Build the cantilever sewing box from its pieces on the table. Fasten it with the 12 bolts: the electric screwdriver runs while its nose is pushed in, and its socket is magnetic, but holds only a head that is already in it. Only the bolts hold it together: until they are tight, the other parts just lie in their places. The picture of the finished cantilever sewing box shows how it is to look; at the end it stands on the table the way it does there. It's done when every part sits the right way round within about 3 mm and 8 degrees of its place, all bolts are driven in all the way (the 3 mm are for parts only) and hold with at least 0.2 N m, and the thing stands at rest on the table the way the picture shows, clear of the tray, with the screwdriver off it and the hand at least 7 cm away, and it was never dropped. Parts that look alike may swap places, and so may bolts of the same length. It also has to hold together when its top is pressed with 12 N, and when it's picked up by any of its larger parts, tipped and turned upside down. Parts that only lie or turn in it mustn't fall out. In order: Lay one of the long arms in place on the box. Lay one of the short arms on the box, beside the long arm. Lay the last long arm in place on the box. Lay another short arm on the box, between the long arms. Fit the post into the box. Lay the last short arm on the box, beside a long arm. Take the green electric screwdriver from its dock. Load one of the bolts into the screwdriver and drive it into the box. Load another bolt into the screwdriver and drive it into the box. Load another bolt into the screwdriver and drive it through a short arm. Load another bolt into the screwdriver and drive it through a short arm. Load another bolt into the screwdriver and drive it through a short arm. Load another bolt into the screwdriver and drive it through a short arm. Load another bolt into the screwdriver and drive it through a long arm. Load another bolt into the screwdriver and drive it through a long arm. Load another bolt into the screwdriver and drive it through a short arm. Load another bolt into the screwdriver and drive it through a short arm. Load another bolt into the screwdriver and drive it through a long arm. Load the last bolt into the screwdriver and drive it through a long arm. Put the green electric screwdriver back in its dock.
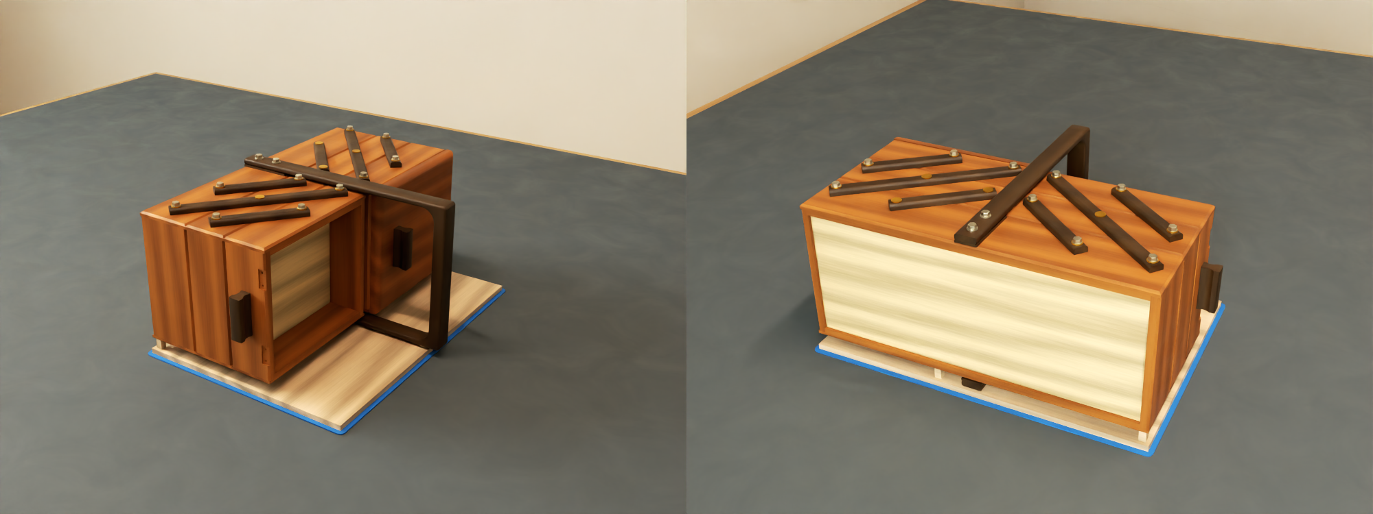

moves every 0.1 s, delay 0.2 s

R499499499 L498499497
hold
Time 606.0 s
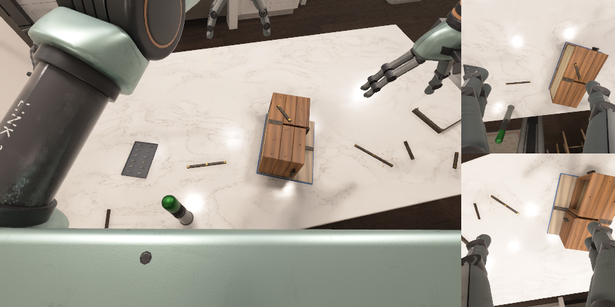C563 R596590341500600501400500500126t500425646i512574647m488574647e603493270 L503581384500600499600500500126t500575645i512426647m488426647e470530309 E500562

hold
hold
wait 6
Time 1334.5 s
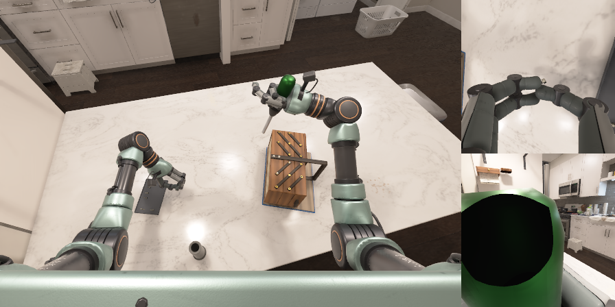C557 R512587362405487528528498596000t500506637i512469560m488469561e568625270 L448681329549583473413548491000t500505628i512495630m488495630e426625268 E500556

Ri499542461m501542459 L532487510480481499500t500497498
Ri499542461m501542459 L532485510479481499500t500497498
Ri499542461m501542459 L532483509479481499500t500496498
Ri499542461m501542459 L531482508479482499500
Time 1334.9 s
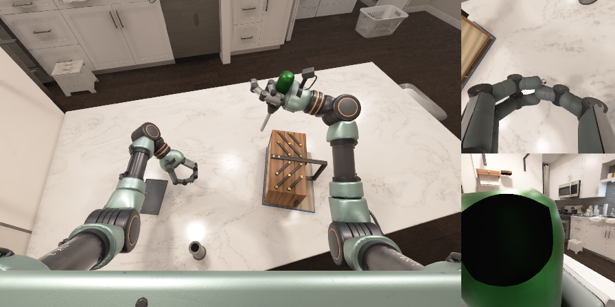C557 R511586362405486528528498596000t500506637i512469560m488469561e567625271 L463674334560571465423542452000t500505629i512496630m488496630e431621278 E500556

Ri499542461m501542459 L530483507479482499500
Ri499542461m501542459 L531484508478482499500
Ri499542461m501542459 L531484510478482498500t500497498
Ri499542461m501542459 L531482510478482498500
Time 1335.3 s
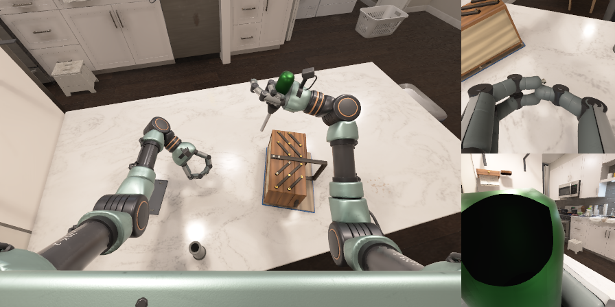C557 R511586362405486528528498596000t500506637i512469560m488469561e567625271 L477666339572558462441522423000t500504629i512496630m488496630e436617285 E500556

Ri499542461m501542459 L532482509477482499500
Ri499542461m501542459 L531484510477483499500
Ri499542461m501542459 L530485511478484498500
Ri499542461m501542459 L528486512478484498500
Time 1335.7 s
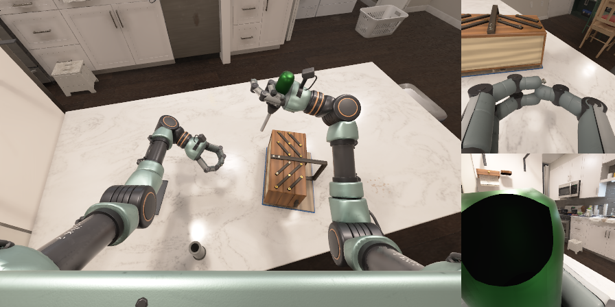C557 R511586362405486528528498596000t500506637i512469560m488469561e567625271 L492659344583544465464493407000t500504629i512496630m488496630e441614289 E500556

Ri499542461m501542459 L528487511477484498500
Ri499542461m501542459 L527487511477485498500
Ri499542461m501542459 L528486511478486497500
Ri499542461m501542459 L525486511480487497500
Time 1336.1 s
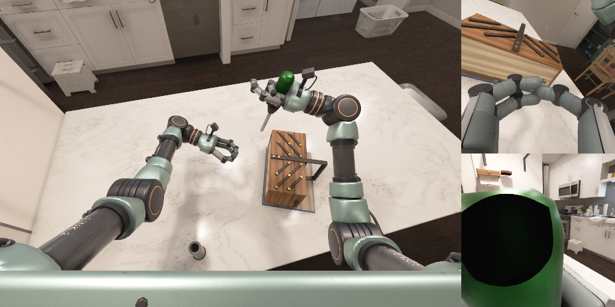C557 R511586362405486528528498596000t500506637i512469560m488469561e567625271 L503653350590532471483465408000t500504629i512496630m488496630e445611291 E500556

Ri499542461m501542459 L522487510482489498500
Rt500511494i499542461m501542459 L518489507486491498500
Ri499542461m501542459 L513491505489493498500
Ri499542461m501542459 L507494501494496499500
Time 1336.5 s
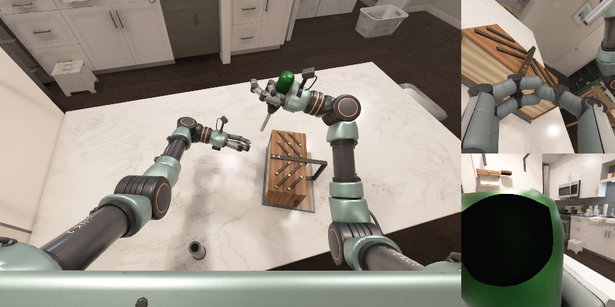C557 R511586362405486528528498596000t500506637i512469560m488469561e567625271 L516647357596520483500435424000t500504629i512496630m488496630e449609292 E500556

Ri499542461m501542459 L502497499
Ri499542461m501542459
Ri499542461m501542459 L499498498500500500500
Rt500510494i499542461m501542459
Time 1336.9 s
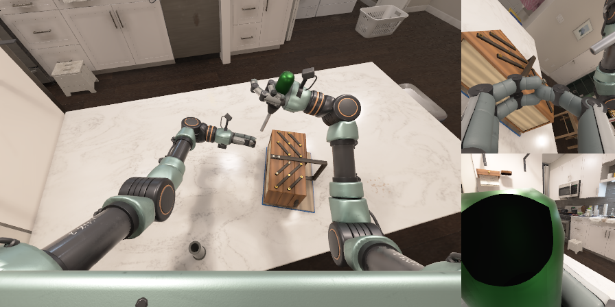C557 R511586362405486528528498596000t500507636i512469560m488469561e567625271 L520645359598517487503427431000t500504629i512496630m488496630e451610291 E500556

Ri499542461m501542459
Ri499542461m501542459
Ri499542461m501542459
Ri499542461m501542459
Ri499542461m501542459
Rt500509496i499542461m501542459
Ri499542461m501542459
Ri499542461m501542459
Ri499542461m501542459
Ri499542461m501542459
Ri499542461m501542459
Ri499542461m501542459
Rt500509496i499542461m501542459
Ri499542461m501542459
Ri499542461m501542459
Ri499542461m501542459
Ri499542461m501542459
Ri499542461m501542459
Ri499542461m501542459
Ri499542461m501542459
Ri499542461m501542459
Rt500509495i499542461m501542459
Ri499542461m501542459
Ri499542461m501542459
Ri499542461m501542459
Ri499542461m501542459
Ri499542461m501542459
Ri499542461m501542459
Ri499542461m501542459
Ri499542461m501542459
Ri499542461m501542459
R499500499i499542461m501542459
R497506498501498499500i499542461m501542459
R495511496502496498500i499542461m501542459 L500497499
R494513494502495498500i499542461m501542459
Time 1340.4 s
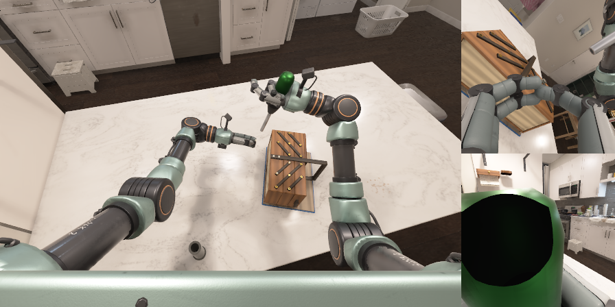C557 R511586362405486528528498596000t500506636i512469560m488469561e567625271 L520645359598517487503427431000t500504629i512496630m488496630e451610291 E500556

R493512493502494498500i499542461m501542459 L500497498
R493510492503494497500i499542461m501542459 L500496497
R495508493503494497500i499542461m501542459
R496507495502495498500i499542461m501542459 L499497498
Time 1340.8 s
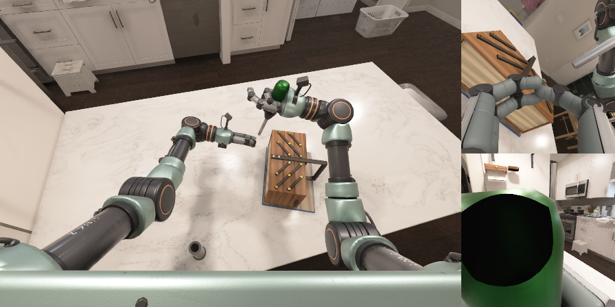C557 R509592360403486521522495598000t500506636i512469560m488469561e565625271 L520644360598517487503427431000t500504629i512496630m488496630e451610291 E500556

R497505496501497498500i499542461m501542459 L499496498
R498503497501498498500i499542461m501542459 L499496498
R499501498i499542461m501542459 L500496498
Ri499542461m502542459 L500497498
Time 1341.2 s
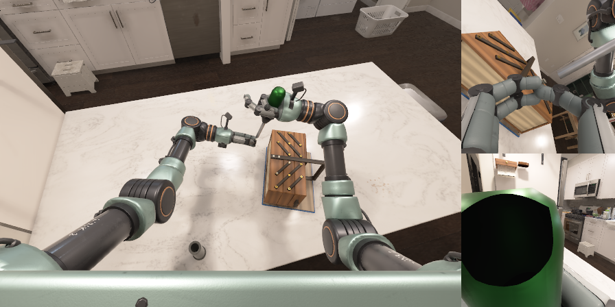C557 R507596358402488514515491598000t500506636i512469560m488469561e564624272 L520643359598517487503427431000t500504629i512496630m488496630e451611290 E500556

Ri499542461m502542459
Ri499542461m502542459 L499498498
Ri499542461m502542459
Ri499542461m502542459
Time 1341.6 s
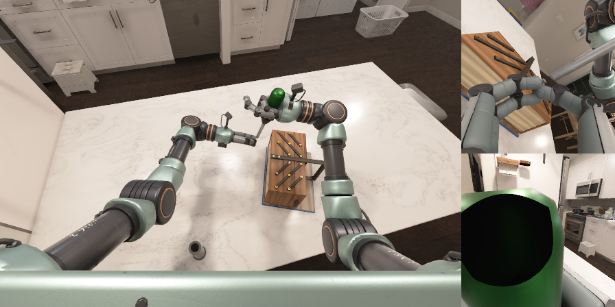C557 R507597358402488513514490599000t500506636i512469560m488469561e564624272 L520643359598517487503427431000t500504629i512496630m488496630e451611290 E500556

Ri499542461m502542459
Ri499542461m502542459
Ri499542461m502542459
Ri499542461m502542459
Ri499542461m502542459
Ri499542461m502542459
Ri499542461m502542459
Ri499542461m502542459
Ri499542461m502542459
Ri499542461m502542459
Ri499542461m502542459
Ri499542461m502542459
Ri499542461m502542459
Rt500509496i499542461m502542459
Ri499542461m502542459
Ri499542461m502542459
Ri499542461m502542459
Ri499542461m502542459
Ri499542461m502542459
Ri499542461m502542459
Ri499542461m502542459
Ri499542461m502542459
Ri499542461m502542459
Ri499542461m502542459
Ri499542461m502542459
Ri499542461m502542459
Rt500510495i498542461m502542459
Ri498542461m502542459
Ri498542461m502542459
Ri498542461m502542459
Ri498542461m502542459
Ri498542461m502542459
Ri498542461m502542459 L500496498t500498499
Ri498542461m502542459 L500495497i500502499m500502499
Ri498542461m502542459 L500495497
Ri498542461m502542459 L500495498
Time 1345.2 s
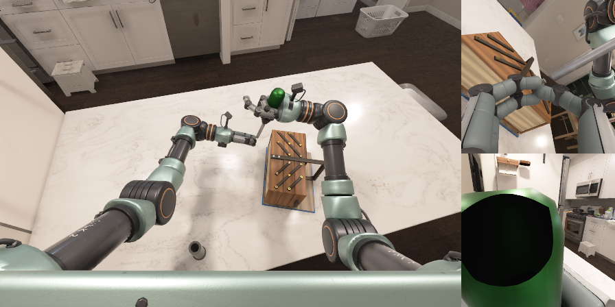C557 R507597358402488513514490599000t500506637i512469560m488469561e564624272 L520642359598517487503427431000t500504629i512496630m488496630e452611290 E500556

Ri498542461m502542459 L500495499
Rt500510494i498542461m502542459 L500496498
Ri498542461m502542459 L500497498
Ri498542461m502542459 Lm500501499
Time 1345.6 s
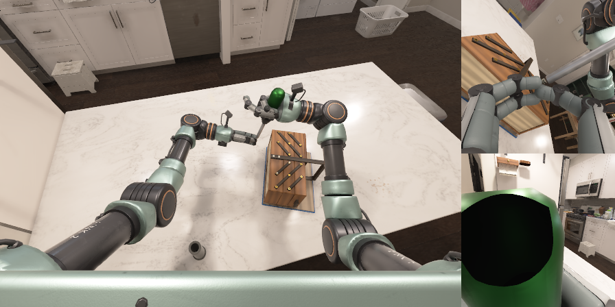C557 R507597358402488513514490599000t500506637i512469560m488469561e564624272 L520641359598517487503427431000t500505629i512496630m488496630e452612289 E500556

Ri498542461m502542459
Ri498542461m502542459
Rt500509496i498542461m502542459 L499498499m500502499
Ri498542461m502542459
Ri498542461m502542459 L499498498
Ri498542461m502542459 L499498497
Ri498542461m502542459
